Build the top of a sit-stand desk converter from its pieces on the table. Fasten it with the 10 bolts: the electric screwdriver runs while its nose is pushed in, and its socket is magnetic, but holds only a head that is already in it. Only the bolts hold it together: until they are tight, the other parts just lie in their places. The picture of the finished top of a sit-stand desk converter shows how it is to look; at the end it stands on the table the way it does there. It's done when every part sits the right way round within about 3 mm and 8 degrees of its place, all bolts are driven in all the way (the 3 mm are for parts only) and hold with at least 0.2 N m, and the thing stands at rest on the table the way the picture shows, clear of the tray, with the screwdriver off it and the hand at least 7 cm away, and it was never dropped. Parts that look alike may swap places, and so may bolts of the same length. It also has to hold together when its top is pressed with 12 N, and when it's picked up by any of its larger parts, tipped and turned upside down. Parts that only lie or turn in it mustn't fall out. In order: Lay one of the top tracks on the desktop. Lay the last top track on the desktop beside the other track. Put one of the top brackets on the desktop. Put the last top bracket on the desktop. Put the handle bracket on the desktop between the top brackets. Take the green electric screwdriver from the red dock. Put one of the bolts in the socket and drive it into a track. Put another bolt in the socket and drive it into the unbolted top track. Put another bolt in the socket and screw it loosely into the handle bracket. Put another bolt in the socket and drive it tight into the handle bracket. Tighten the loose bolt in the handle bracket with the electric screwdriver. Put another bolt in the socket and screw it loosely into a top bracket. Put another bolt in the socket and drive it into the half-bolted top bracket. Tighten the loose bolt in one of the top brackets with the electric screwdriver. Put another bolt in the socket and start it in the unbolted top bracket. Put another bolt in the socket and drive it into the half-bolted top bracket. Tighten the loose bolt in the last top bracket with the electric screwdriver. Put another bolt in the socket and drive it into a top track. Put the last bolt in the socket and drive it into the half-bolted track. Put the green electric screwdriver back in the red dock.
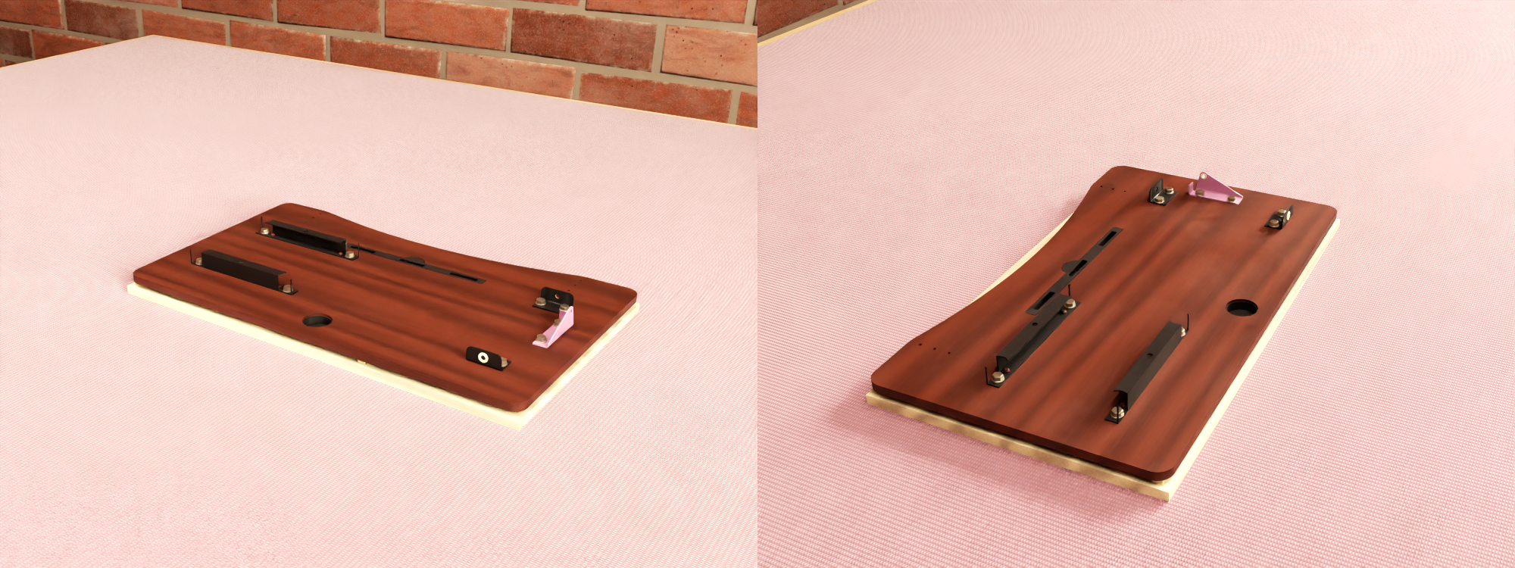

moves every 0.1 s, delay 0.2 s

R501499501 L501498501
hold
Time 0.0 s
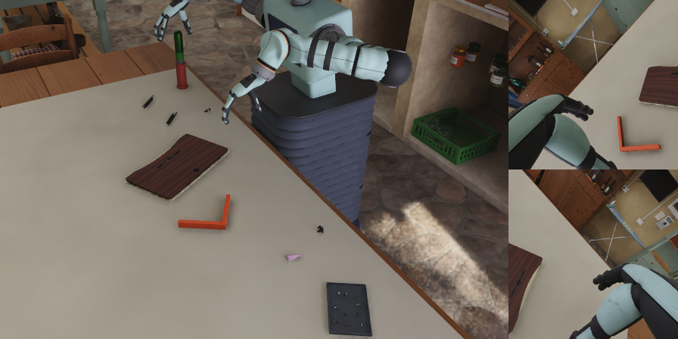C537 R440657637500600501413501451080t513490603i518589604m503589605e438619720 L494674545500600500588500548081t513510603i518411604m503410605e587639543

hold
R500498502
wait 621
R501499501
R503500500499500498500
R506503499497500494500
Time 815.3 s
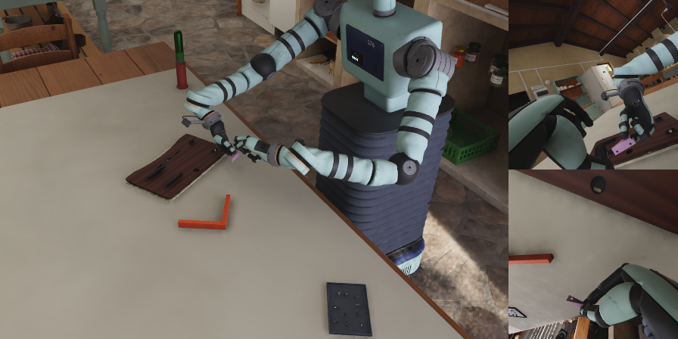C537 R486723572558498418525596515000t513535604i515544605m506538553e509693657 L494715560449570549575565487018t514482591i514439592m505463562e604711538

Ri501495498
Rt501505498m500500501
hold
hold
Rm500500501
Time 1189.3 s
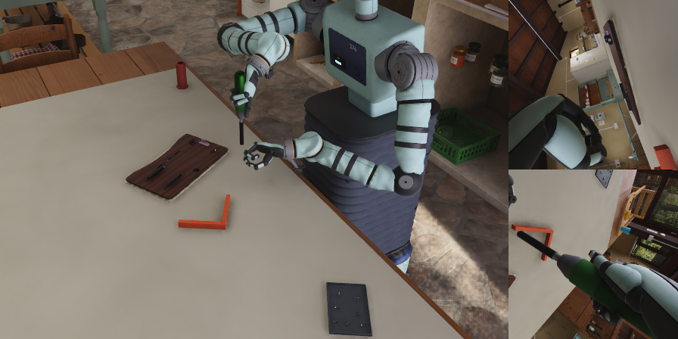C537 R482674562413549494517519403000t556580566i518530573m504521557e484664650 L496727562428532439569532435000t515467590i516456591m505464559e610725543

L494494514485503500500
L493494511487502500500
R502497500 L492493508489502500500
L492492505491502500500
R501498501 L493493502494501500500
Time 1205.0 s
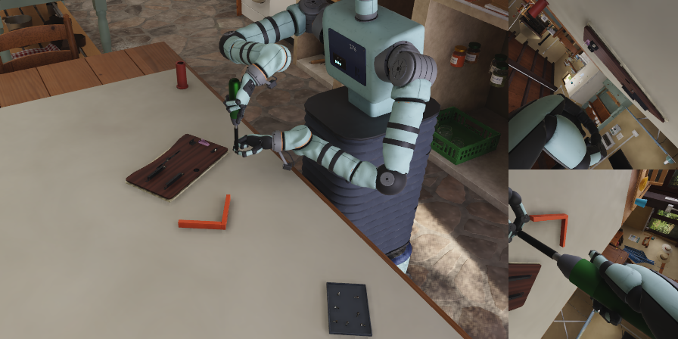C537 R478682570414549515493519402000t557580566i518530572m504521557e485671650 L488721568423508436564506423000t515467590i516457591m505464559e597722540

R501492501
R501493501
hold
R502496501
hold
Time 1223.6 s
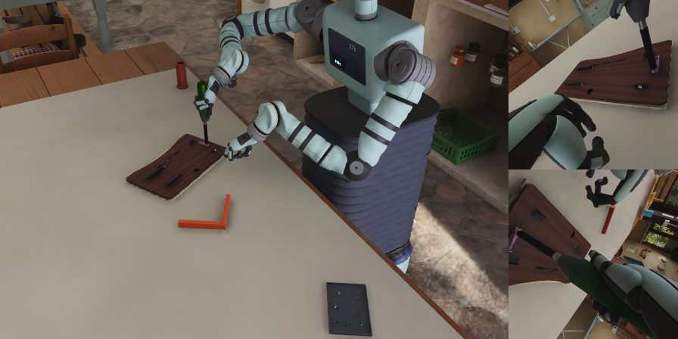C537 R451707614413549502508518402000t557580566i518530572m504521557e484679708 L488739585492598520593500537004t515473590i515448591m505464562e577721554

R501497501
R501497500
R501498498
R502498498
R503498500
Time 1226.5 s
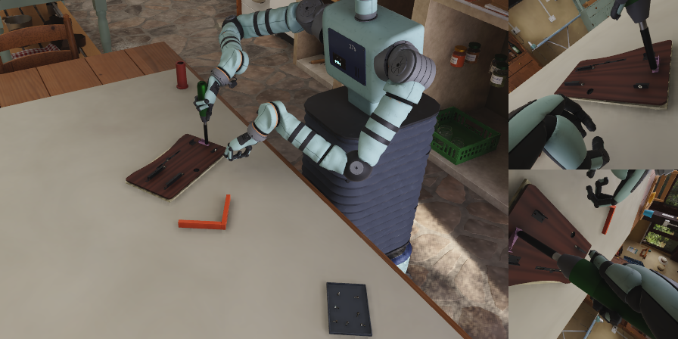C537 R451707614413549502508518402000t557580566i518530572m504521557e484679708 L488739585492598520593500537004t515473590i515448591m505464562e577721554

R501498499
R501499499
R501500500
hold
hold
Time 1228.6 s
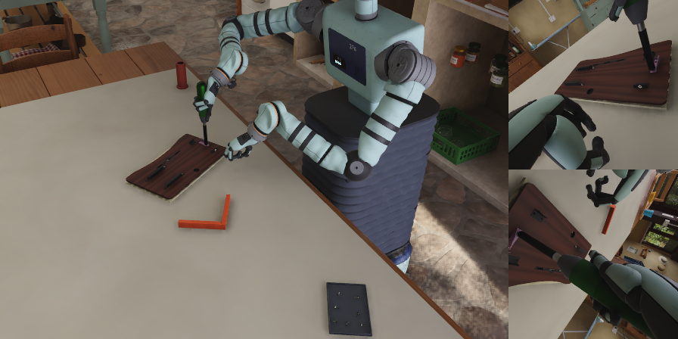C537 R450707613413549502508518402000t557580566i518530572m504521557e484679708 L488739585492598520593500537004t515473590i515448591m505464562e577721554

R501498500
R499497498
R501497499 L502499500
R505498501
R503498501
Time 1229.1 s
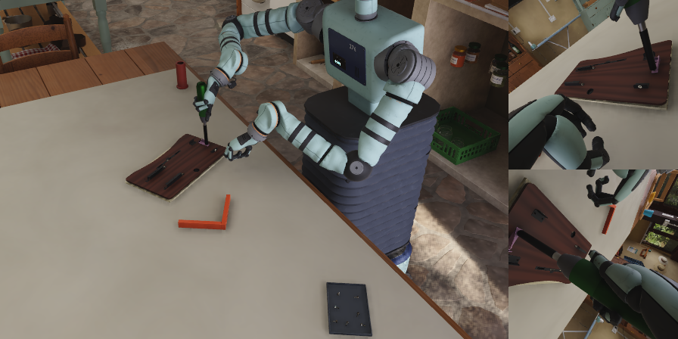C537 R450707614413549502508518402000t557580566i518530572m504521557e484679708 L488739585492598520593500537004t515473590i515448591m505464562e577721554

R499498500
R500498499
R504498499
R503498500
R500498502
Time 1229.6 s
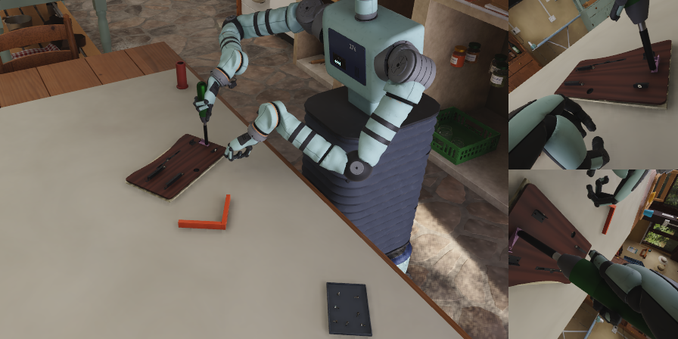C537 R451708614413549502508518402000t557580566i518530572m504521557e484679708 L488739585492598520593500537004t515473590i515448591m505464562e577722554

R500498500
R502498497
R503498499
R502498503
R501498502
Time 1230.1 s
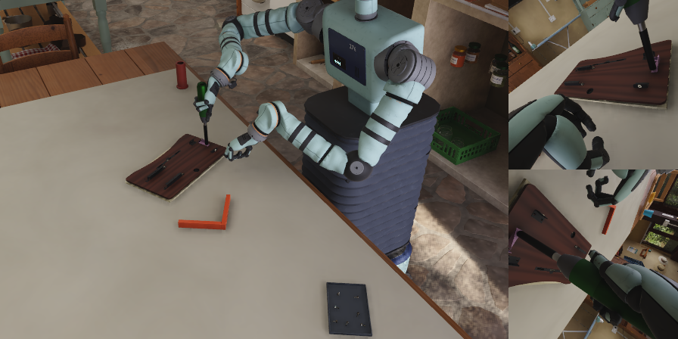C537 R451708613413549502508518402000t557580566i518530572m504521557e484680708 L488739585492598520593500537004t515473590i515448591m505464562e577722554

R501499499
hold
hold
hold
hold
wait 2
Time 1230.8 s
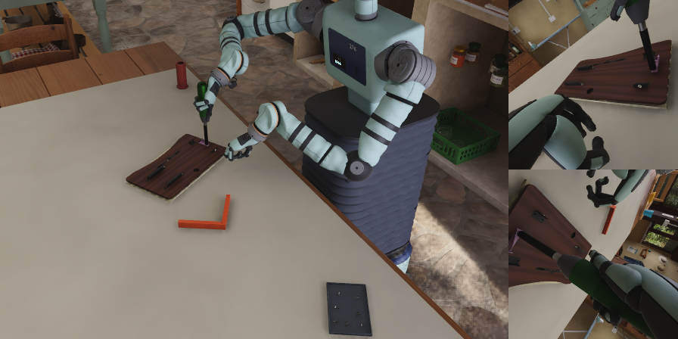C537 R451708614413549502508518402000t557580566i518530572m504521557e484679708 L488739585492598520593500537004t515473590i515448591m505464562e577722554

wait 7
R501499500
R501500500
R501501500
R501502500
R501502500
R500502500
hold
R501501500
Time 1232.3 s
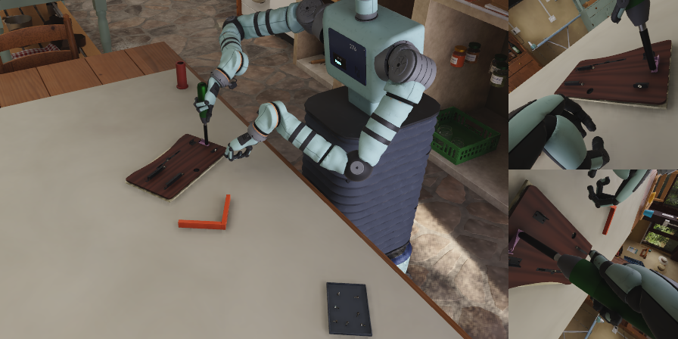C537 R451708614413549502508518402000t557580566i518530572m504521557e484680708 L488739585492598520593500537004t515473590i515448591m505464562e577722554

hold
hold
Ri500498493
hold
R501499500
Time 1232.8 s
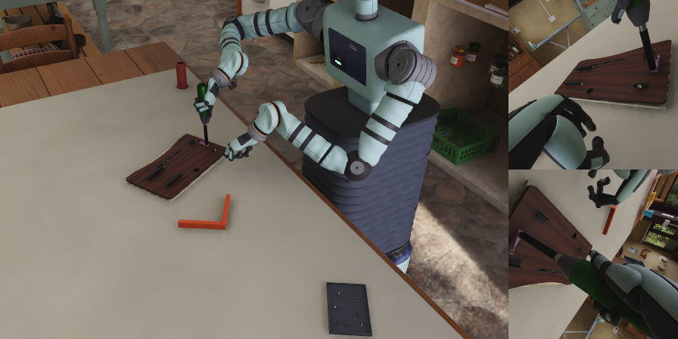C537 R451709614413550502508518402000t556580566i518530572m504521557e484680708 L488739585492598520593500537004t515473590i515448591m505464562e577722554

R501498500
R501498500
hold
hold
hold
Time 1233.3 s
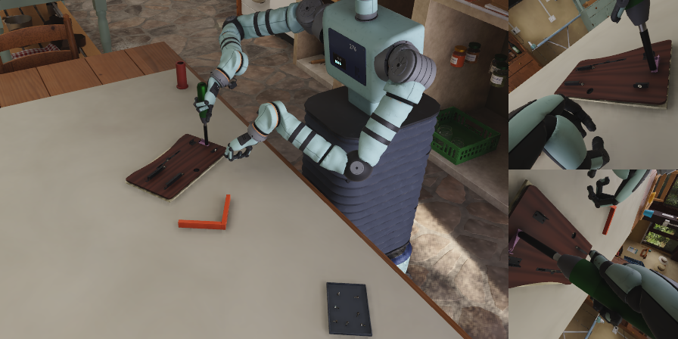C537 R451708614413549502508518402000t557580566i517530572m504521557e484680708 L488739585492598520593500537004t515473590i515448591m505464562e577722554

hold
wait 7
R501495500e498495499
R500445499
R500387499
R503447499
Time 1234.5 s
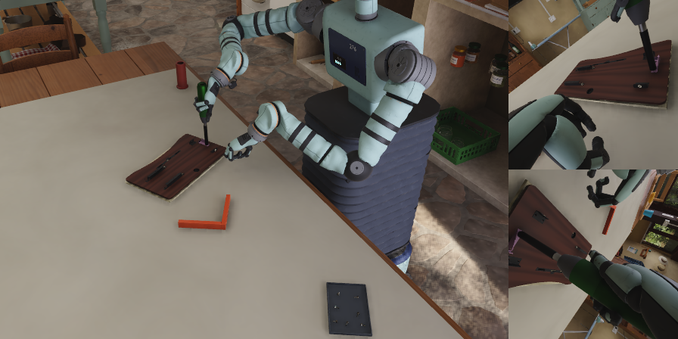C537 R451708614413549502508518402000t557580566i517530572m504521557e484679708 L488739585492598520593500537004t515473590i515448591m505464562e577722554

R503554499
R500571501
R501527501
R503499500
hold
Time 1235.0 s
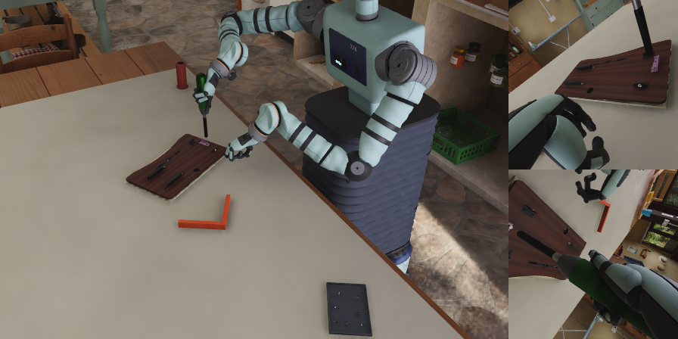C537 R450702614413549502508519402000t557580566i517530572m504521557e483676708 L488739585492598520593500537004t515473590i515448591m505464562e577722554

hold
hold
hold
hold
hold
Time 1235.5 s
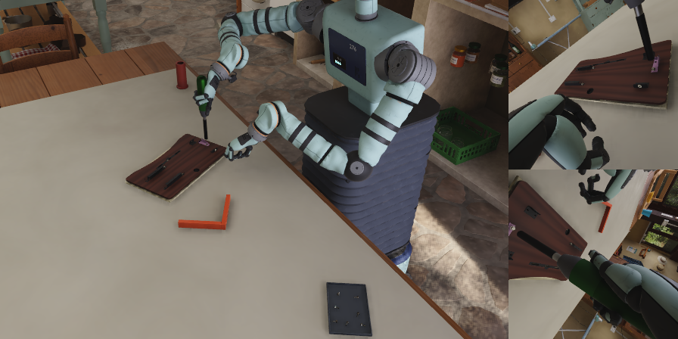C537 R451702614413549502508518402000t557580566i517530572m504521557e483676708 L488739585492598520593500537004t515473590i515448591m505464562e577722554

hold
hold
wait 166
R502496500 L501496500
R502493500 L501493500
R503488498499499500500 L503489498
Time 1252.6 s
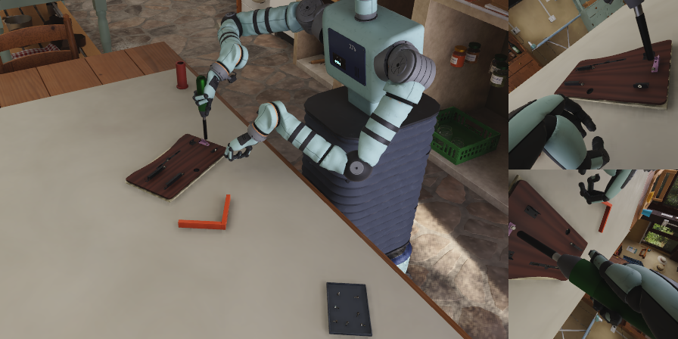C537 R451702614413549502508518402000t557580566i517530572m504521557e483676708 L488739585492598520593500537004t515473590i515448591m505464562e577722554

R506484495 L504485494500501501500
R509481491500499500500e495491490 L507484487499504501500
R512477486 L511486478498507501500
R515474481500498500500 L516489469497508501500
R517472476500498500500 L520493463497510501500
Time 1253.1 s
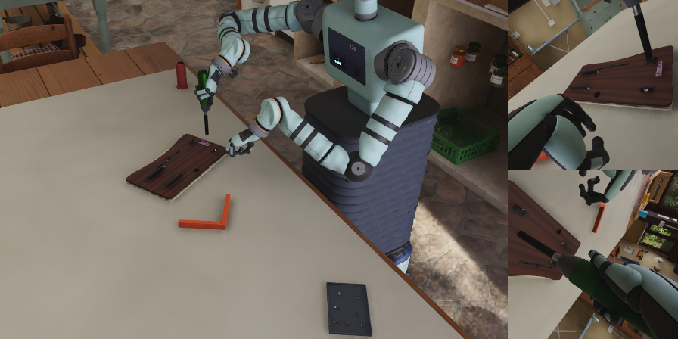C537 R453695611412548500509518402000t557580566i517530572m504521557e482673706 L490732581492598520594501533004t515473590i515448591m505464562e577721552

R519472473500498500500 L521496459497512501500
R521473471499497500500 L522498457496513502500
R521474471 L522498457496513502500
R519476473500498500500 L522498458496512501500
R516479477500498500500 L521498458496512500500
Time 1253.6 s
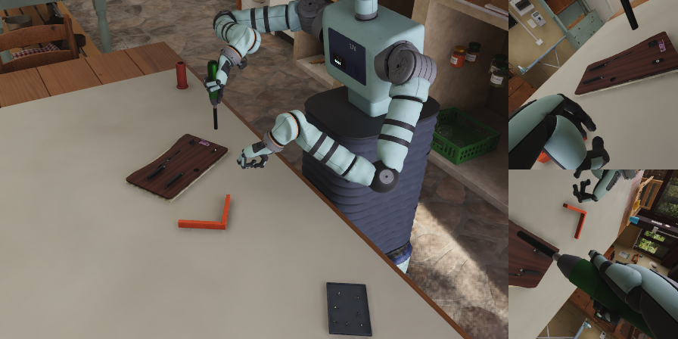C537 R462681597412548496513517402000t557580566i517530572m504521557e478669691 L501730560492599514599506512004t515473590i515448591m505464562e591717535

R514483482 L520498459497512500500
R511487487500499499500 L520499459497512501500
R508490491500498499500 L521499459496513501500e522487486
R505493496 L521498459496513500500
R503496499 L520498458496512500500
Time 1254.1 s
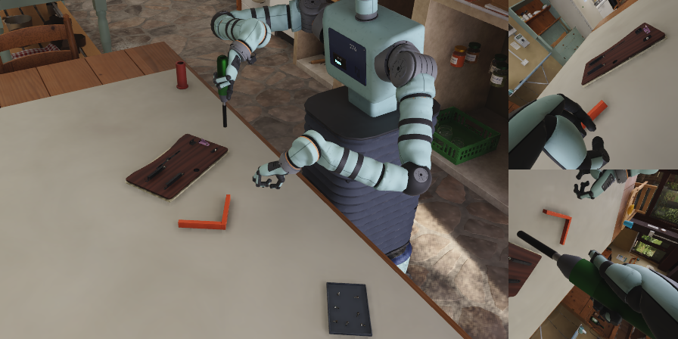C537 R469673585412548494516518403000t557580566i517530572m504521557e477664676 L512730536493599509599508488004t515473590i515448591m505464562e607708522

L520498460496512500500
L518498465497511500500e507491495
L514498473497508500500
L510498483498505500500
L506498491498503499500
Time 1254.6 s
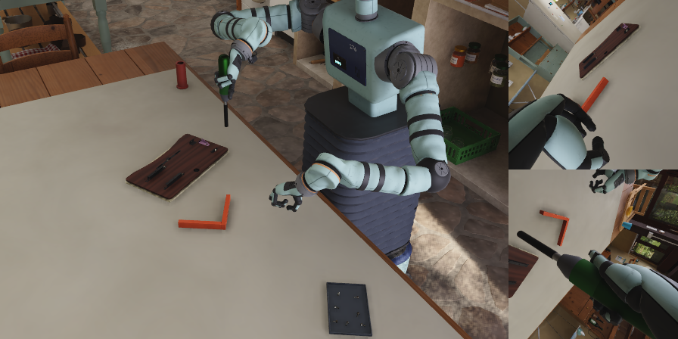C537 R470672584412548493517518403000t557580566i517530572m504521557e477663674 L523730514494600505594508466004t515473590i515448591m505464562e616701517

L503498497
L501498500
L500498501500500500500
hold
hold
